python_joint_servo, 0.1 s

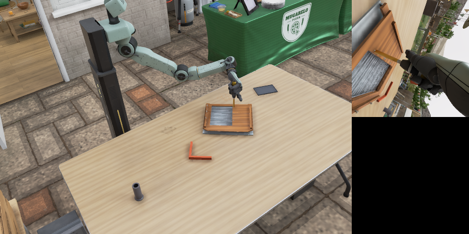R joints 32 51 55 -71 -95 -5, 507 -537 162, -88 -31 -37, 36 -93 -6, 0, tips 80 114 94, 28 39 86, 7 37 70, -15 36 61. Torso joints 483. Base. Camera -449 -1860 1331, 31 71 -63, 88 -47 -10
arm.servo_j([0.551, 0.890, 0.968, -1.243, -1.655, -0.090])
arm.gripper.move(0.000)
arm.move_thumb(0.080, 0.114, 0.094)
arm.move_index(0.028, 0.039, 0.086)
arm.move_middle(0.007, 0.037, 0.070)
arm.move_ring(-0.015, 0.036, 0.061)
torso.move(0.483)
base.move(0.000, 0.000, 0.000)

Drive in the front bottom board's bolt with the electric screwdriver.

arm.servo_j([0.551, 0.889, 0.946, -1.253, -1.651, -0.080])
arm.gripper.move(0.001)
arm.move_thumb(0.079, 0.114, 0.095)
arm.move_index(0.028, 0.039, 0.083)
arm.move_middle(0.006, 0.039, 0.069)
arm.move_ring(-0.015, 0.039, 0.059)
